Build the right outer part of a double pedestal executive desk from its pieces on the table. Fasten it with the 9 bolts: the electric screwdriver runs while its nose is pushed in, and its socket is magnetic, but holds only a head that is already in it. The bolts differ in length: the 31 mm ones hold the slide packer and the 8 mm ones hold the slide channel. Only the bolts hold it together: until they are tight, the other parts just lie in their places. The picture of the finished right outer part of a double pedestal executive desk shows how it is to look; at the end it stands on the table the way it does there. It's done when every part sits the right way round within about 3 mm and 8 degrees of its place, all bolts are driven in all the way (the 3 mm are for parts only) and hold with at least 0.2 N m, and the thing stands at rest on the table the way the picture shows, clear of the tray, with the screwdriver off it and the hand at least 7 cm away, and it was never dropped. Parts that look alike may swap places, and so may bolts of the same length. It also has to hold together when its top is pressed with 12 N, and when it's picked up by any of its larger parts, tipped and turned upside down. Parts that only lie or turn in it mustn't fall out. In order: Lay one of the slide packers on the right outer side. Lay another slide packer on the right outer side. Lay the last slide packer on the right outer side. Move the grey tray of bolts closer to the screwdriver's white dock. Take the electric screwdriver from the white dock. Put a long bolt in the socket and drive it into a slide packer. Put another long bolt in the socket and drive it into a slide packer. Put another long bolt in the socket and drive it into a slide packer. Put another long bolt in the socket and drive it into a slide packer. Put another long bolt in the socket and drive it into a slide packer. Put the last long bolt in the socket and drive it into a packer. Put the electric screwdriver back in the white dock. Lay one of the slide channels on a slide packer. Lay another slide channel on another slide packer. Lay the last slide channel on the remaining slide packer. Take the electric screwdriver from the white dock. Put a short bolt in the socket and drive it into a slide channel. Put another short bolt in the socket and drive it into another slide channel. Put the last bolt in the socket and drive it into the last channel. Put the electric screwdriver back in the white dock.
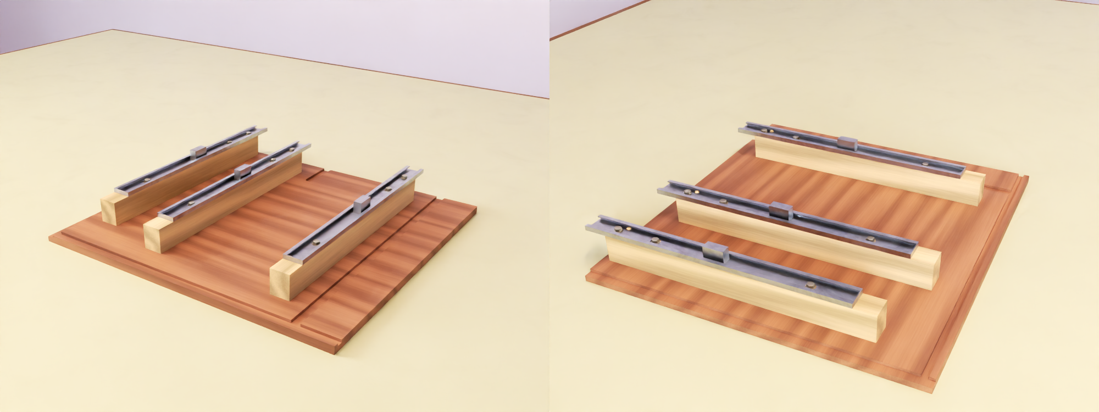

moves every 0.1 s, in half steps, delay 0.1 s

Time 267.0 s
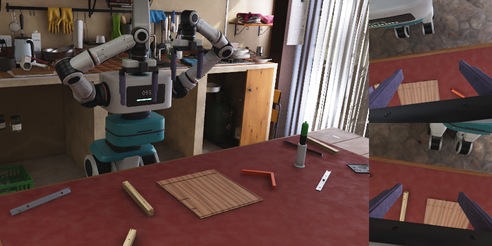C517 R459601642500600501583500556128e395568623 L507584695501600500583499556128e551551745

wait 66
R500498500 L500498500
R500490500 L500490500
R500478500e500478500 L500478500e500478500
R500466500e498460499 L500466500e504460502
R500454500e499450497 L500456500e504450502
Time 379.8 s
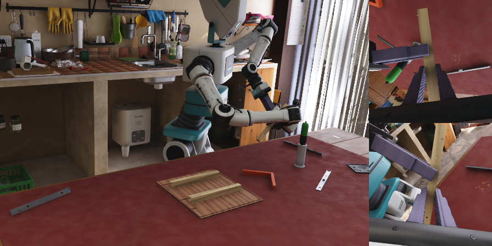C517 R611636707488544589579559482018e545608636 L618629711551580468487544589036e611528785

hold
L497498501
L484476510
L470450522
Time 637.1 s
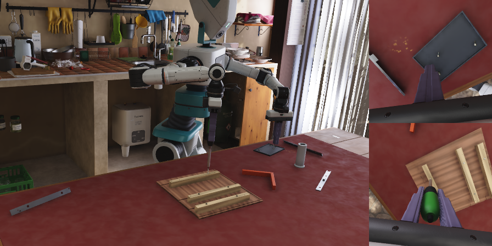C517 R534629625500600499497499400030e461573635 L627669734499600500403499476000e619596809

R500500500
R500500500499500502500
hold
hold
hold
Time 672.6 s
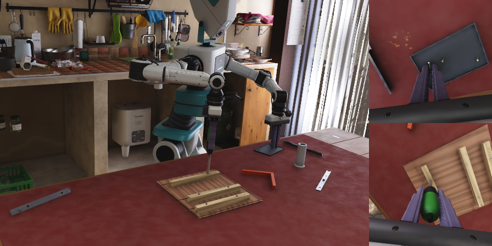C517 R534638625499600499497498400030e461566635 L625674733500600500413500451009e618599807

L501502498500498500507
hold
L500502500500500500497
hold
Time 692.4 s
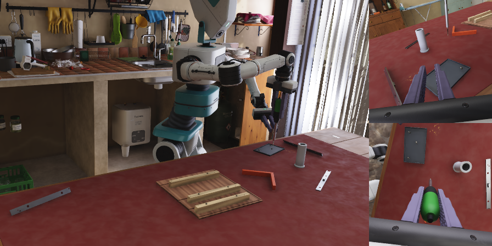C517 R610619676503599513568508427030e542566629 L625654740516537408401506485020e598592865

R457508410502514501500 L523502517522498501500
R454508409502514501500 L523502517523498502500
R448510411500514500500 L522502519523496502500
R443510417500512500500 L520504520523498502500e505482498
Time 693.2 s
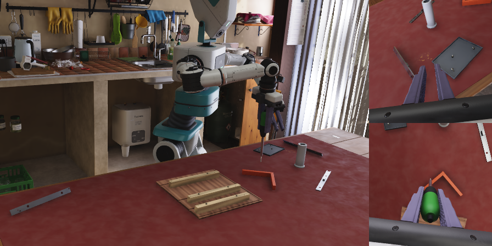C517 R585624639507599514552509415030e505571620 L635655748518565427402509483020e602581864

R420506435497514501500 L511500529523498504500
R420502439497514501500 L510500531523498504500e507476494
R416500444497514503500e422504517 L509500533523500504500
R410500446497514503500 L507500534522500505500
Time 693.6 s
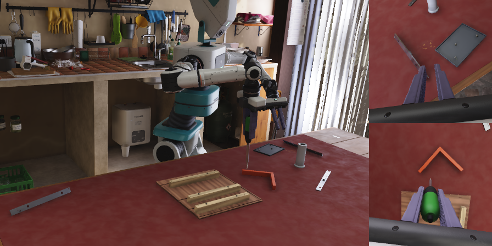C517 R567625624508599512542508410030e487572623 L638655755517577439402509483020e603577863

R406496451497514503500 L503500537522500505500e504482495
R403494456496514505500e427510531 L503496537523498504500
R403496463496512505500 L501498538522500505500e504482495
R403494467496512505500e433518537 L500498539522500505500
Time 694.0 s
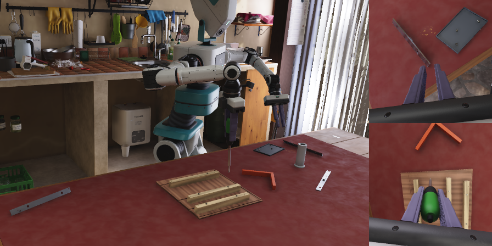C517 R546625614507599508532505405030e469573630 L638655763515587453402508484020e604574863

R400492474496514505500 L499492541522500505500e504478495
R398494482495514506500 L493496545521500507500
R403490487493512506500e437482553 L496490542522500505500
R403492491495512506500e439466558 L491496544524502506500e504486495
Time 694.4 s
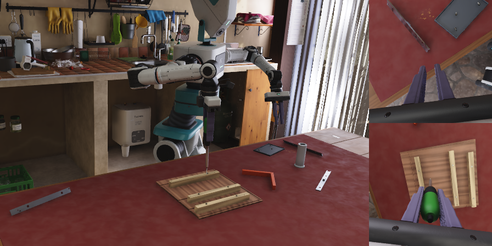C517 R524624609504600503522502403030e455572640 L638653773511594467401506485020e604570862

R417494493496512505500e450462552 L491492544522502505500
R434502496496510505500 L490494546521500507500
R457512498498506504500 L492492542521502507500
R475518497 L490492542521502507500
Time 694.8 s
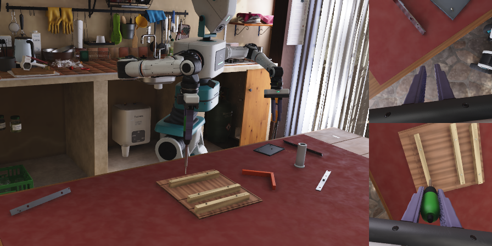C517 R507624607501600500515500401030e446568650 L636652783506598483401503487020e605567861

R488516497499502502500 L490492537519502506500
R496510498 L490492531515502505500
R500506500 L492494527514500504500
R500506500 L493496525511500505500
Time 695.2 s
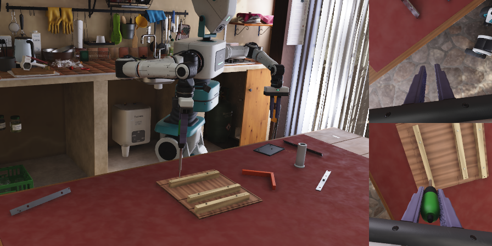C517 R505627607500600500514499401030e445567651 L634650790501600496401501488020e605565861

R500504500 L496498518507500503500
hold
hold
hold
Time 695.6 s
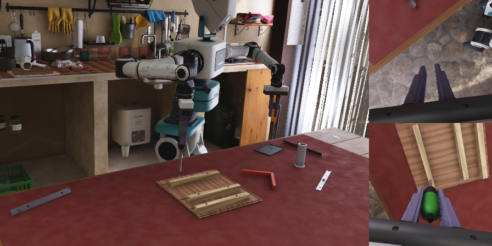C517 R505628607500600500514500401030e445567651 L633649793500600500401500488020e605565861

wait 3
R499500502
hold
R499500502
R501500503
R502502501
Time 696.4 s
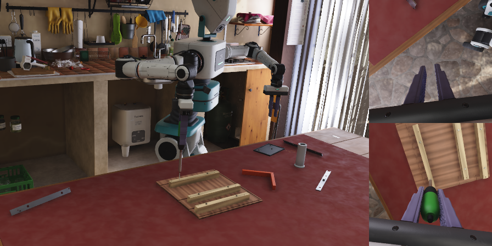C517 R505628607500600500514500401030e445568651 L633649793500600500401500488020e605565861

R500502500
R500502500
R500502500
hold
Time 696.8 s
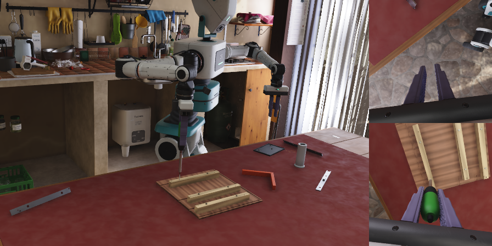C517 R505629607500600500514500401030e445567651 L633649793500600500401500488020e605565861

R498500499
R500502500
R500502500
hold
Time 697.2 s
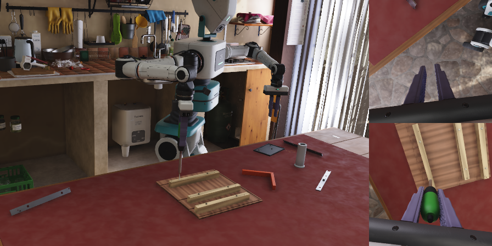C517 R505630607500600500513500401030e445567651 L633649793500600500401500488020e605565861

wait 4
R500500500
R500504500
R500508500
R500510500
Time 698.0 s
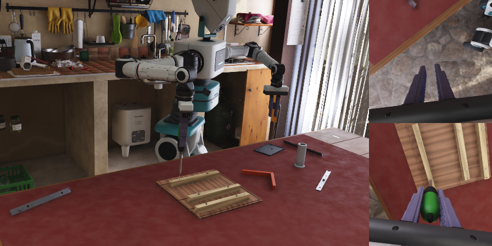C517 R505631607500600500514500401030e445567651 L633649793500600500401500488020e605565861

R500510500
R500508500
R500508500
R500508500
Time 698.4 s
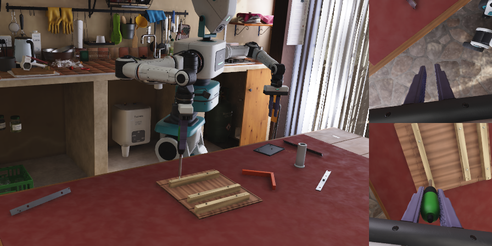C517 R505633607500600500514500401030e445567651 L633649793500600500401500488020e605565861

R500508500
R500506500
R500504500
R500502500
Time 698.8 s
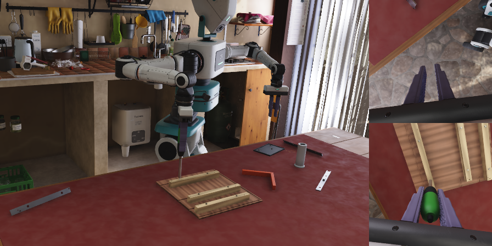C517 R505635607500600500514500401030e445567651 L633649793500600500401500488020e605565861

R500502500
R500502500
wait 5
R498504499
R500506500
R500508500
